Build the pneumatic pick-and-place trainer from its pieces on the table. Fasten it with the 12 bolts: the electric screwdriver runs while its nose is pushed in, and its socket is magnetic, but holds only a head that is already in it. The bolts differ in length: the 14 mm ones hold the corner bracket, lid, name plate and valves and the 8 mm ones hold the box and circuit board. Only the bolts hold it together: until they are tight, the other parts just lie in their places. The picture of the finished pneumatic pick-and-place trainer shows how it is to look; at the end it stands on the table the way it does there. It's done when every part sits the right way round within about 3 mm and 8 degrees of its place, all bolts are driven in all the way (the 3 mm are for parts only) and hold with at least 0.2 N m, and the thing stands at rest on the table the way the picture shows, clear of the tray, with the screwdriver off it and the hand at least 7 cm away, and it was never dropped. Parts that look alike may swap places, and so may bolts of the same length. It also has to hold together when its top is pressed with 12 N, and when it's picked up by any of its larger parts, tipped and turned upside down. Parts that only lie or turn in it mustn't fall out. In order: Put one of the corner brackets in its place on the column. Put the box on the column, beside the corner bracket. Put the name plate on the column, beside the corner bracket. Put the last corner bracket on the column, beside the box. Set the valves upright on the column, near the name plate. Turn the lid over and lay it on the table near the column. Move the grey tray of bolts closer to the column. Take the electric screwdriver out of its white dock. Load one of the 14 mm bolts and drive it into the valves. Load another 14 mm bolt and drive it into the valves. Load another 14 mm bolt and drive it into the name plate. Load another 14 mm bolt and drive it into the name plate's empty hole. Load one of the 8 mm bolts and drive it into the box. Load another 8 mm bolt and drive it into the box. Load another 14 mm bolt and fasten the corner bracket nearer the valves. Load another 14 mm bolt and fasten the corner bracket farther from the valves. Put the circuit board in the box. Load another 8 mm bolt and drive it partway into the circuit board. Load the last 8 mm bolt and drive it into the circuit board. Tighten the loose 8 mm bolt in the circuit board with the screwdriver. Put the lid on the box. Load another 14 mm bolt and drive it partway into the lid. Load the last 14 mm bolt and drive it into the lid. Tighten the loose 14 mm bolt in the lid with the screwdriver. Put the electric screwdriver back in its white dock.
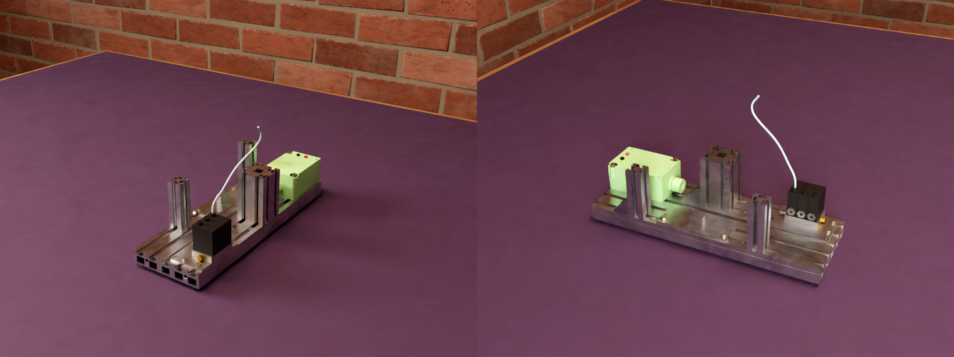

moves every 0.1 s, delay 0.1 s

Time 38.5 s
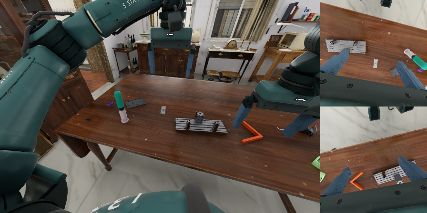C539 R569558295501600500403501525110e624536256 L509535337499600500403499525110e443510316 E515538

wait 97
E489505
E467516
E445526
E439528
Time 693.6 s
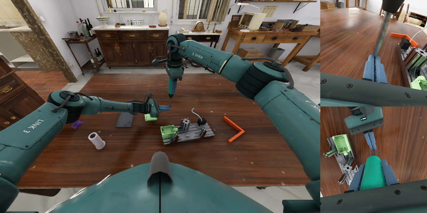C546 R516584364500600499478501598036e567538309 L515620364593527524525499403002e427558305 E500545

L500499500
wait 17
L500499500500500500514
L500500500500500500512
hold
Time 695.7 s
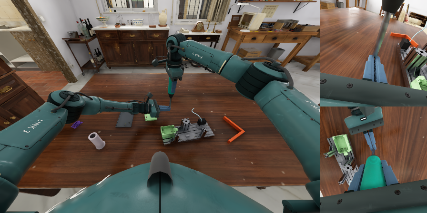C546 R516584364500600498478502598036e566538309 L515620364593527524525499403009e427558305 E500545

hold
hold
L498500499
R500498501501500500500 L495499499
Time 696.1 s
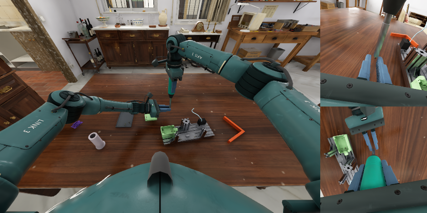C546 R516585364500600498478502598036e566538309 L515620364593527524525499403014e427558305 E500545

L490497498500499501500
R500497500 L484496496499499501500
R499497498 L476496494496496503500e473490494
R499496497 L468496493492492507500
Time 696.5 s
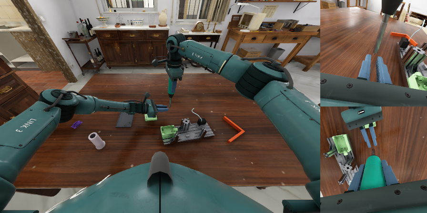C546 R516584364500600499478501598036e567538309 L508619362592530526528497404014e420555303 E500545

R498496491500502500500 L461496492487487511500
R496495482500504500500 L455498490483483514503
R493493472500507500500 L451497489481481516500
R491492464500509500500 L450496488480481516495
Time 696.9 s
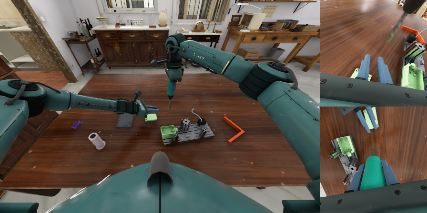C546 R514583357500600499484501599036e571538308 L490618358577553537551485415017e406541299 E500545

R493494469500507500500 L462496491484485512500
R497497484 L481499495492493507500e501476498
R500498497499501501500 L495501499
Le498503499
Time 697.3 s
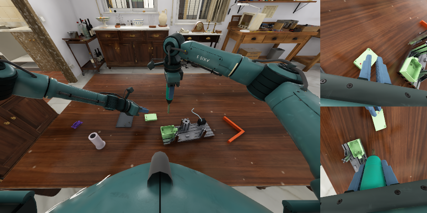C546 R512581349500600499490501599036e574538308 L480616355565566538564480426012e404528298 E500545

L501499500500500500500
Le496505499
hold
Le496505498
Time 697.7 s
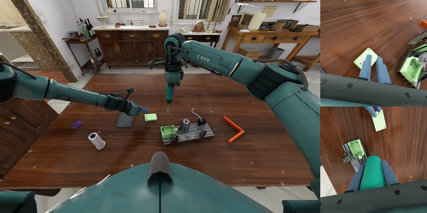C546 R512582349499600499490501599036e575538308 L480618356565566538564480425012e403531298 E500545

hold
hold
Le497504498
hold
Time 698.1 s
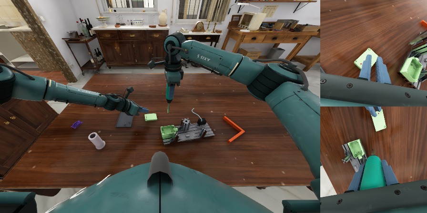C546 R512580349499600499490501599036e574538308 L480616356565566538564480425012e402531297 E500545

hold
R499498500 Le496504498
hold
Le495507498
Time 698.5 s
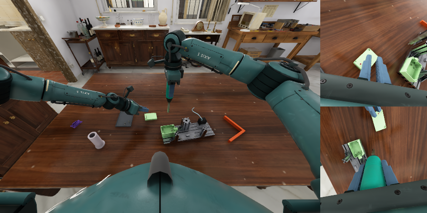C546 R512580349499600499490501599036e574537308 L480615356565566538564480425012e401532296 E500545

hold
Le494509497
hold
Le492513495
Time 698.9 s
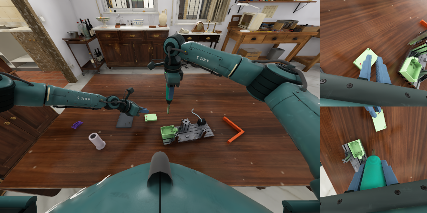C546 R512582349499600499490501599036e574538308 L480618355565566538563480425012e399536295 E500545

Le491517493
Re499500500 Le490521491
R497496490500502500500 L490497497496496503500e492501494
R494493474500506500500 L470497492488488510500e493477494
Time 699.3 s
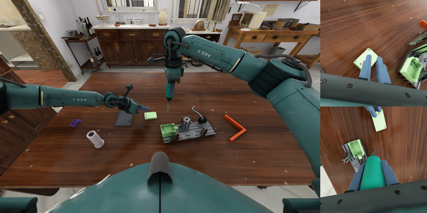C546 R512578348499600499491501600036e575535307 L479614355564567538565479427012e395539292 E500545

R491495461500509500500 L455498487482482515500
R490495459500510500500 L449500485479478518500e491476492
R490500464500509500500e503505499 L450504484477477519500e495488495
R492507472500507500500 L456509485476477519500
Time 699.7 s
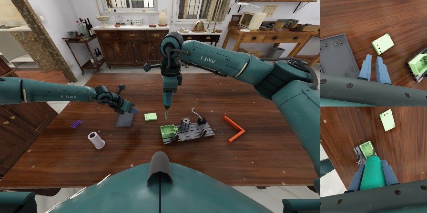C546 R508579334499600500503500600036e578537307 L462616350539587532585480451012e392533290 E500545

R495516481499505500500 L464515486476478519500
R498518491 L473519489479480518500
R499520496 L482522491483483514500e520511517
R500518499e501509499 L490523494488488510500
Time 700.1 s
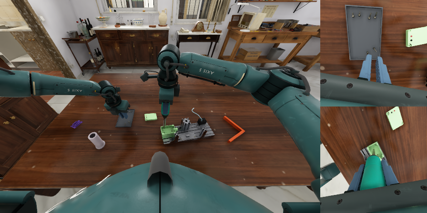C546 R506588327499600499509501600036e578543306 L447624345506600507599495487012e399532295 E500545

R499513500 L495520496493493506500
R501508499 L498514498
R500501500 L500505500
L500503500
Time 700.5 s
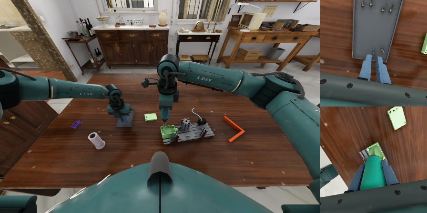C546 R506591327499600499509501600036e579545306 L446629344500600501600500494012e402536297 E500545

hold
hold
hold
hold
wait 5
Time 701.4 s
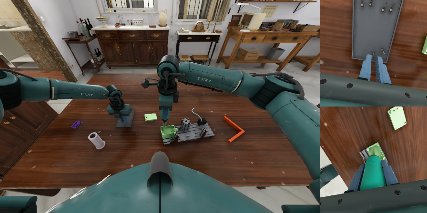C546 R506591327499600500508501600036e579545306 L446630344501600501600500493012e402536297 E500545

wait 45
R500499500
R500500500
R500502500
R500504500
R500504500
R500504500
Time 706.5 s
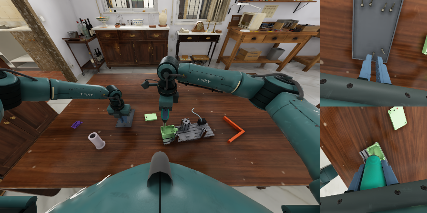C546 R506593327499600500508501600036e579546306 L446630344501600501600500493012e402536297 E500545

R500505500
R500504499
R500503499
R500501500
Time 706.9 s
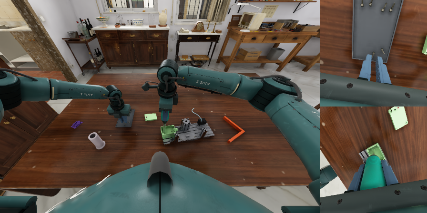C546 R506595327499600499508501600036e579547306 L446630344501600501600500493012e402536297 E500545

R500501500
hold
R500500500
hold
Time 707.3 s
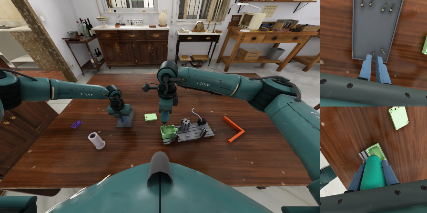C546 R506596327499600500508501600036e579547306 L446630344501600501600500493012e402536297 E500545

R500500500
hold
R500500500
hold
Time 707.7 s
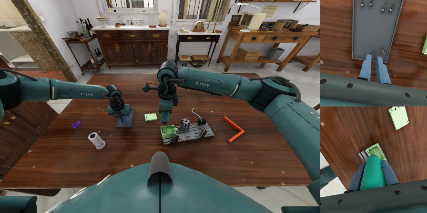C546 R506596327499600500508501600036e579547306 L446630344501600501600500493012e402536297 E500545

R500500500
R500500500
R500501500
R500501500
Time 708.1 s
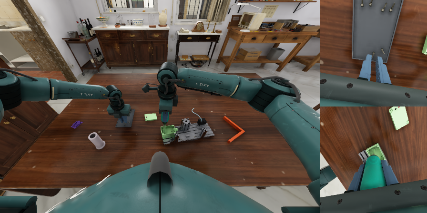C546 R506597327499600500508501600036e579548306 L446630344501600501600500493012e402536297 E500545

R500501499
R500501499
R500501500
R500499500
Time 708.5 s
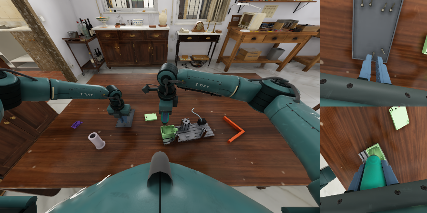C546 R506597327499600500508500600036e579548306 L446630344501600501600500493012e402536297 E500545

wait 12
R500500500
R500502500
R500505500
R500506500
R500505500
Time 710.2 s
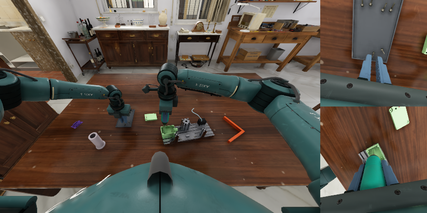C546 R506598327499600500508500600036e579548306 L446630344501600501600500493012e402536297 E500545

R500505500
R500506499
hold
R500505500
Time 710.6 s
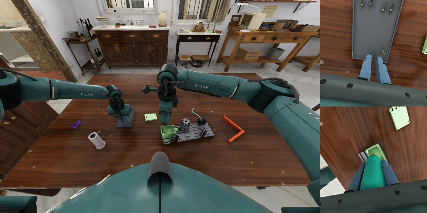C546 R506598327499600500509500600036e579549306 L446630344501600501600500493012e402536297 E500545

R500506501
hold
R500506500
hold
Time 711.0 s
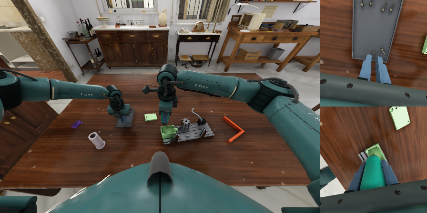C546 R506599327499600499508501600036e579549306 L446630344501600501600500493012e402536298 E500545

R500506499
hold
R500507500
hold
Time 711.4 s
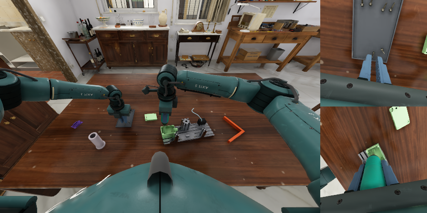C546 R506599327500600500508500600036e579549306 L446630344501600501600500493012e402536297 E500545

R500506500
hold
hold
R500506500
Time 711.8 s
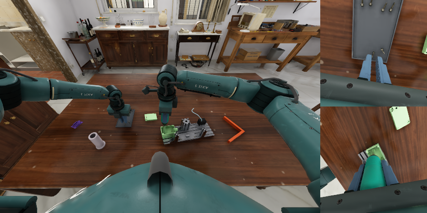C546 R506599327500600500508500600036e579549306 L446630344501600501600500493012e402536297 E500545

hold
R500507500
hold
hold
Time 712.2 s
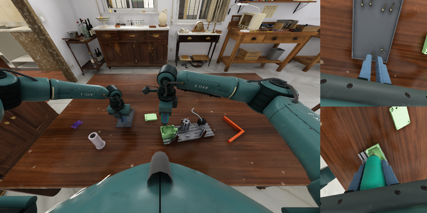C546 R506599327500600500508500600036e579549306 L446630344501600501600500493012e402536298 E500545

R500506500
hold
hold
R500506500
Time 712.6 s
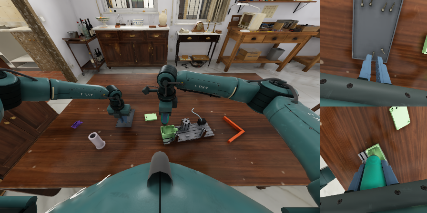C546 R506599327500600500508500600036e578549306 L446630344501600501600500493012e402536297 E500545

R500507500
hold
hold
hold
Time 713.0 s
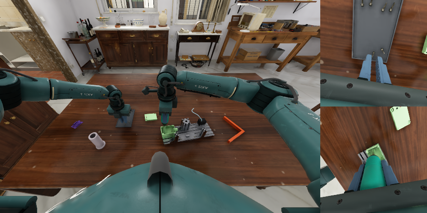C546 R506599327500600500508500600036e578549306 L446630344501600501600500493012e402536298 E500545

hold
hold
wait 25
L500502500
L500504500
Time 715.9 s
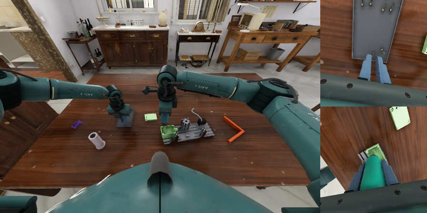C546 R506599327500600500508501600036e578549306 L446630344501600501600500493012e402536298 E500545

L499508501
L499511501
L499512500
L500511500
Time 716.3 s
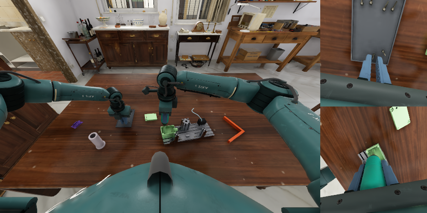C546 R506599327500600500508501600036e578549306 L446633344501600501600499493012e402538298 E500545

L500509500
L500506501
L500504500
L500503500
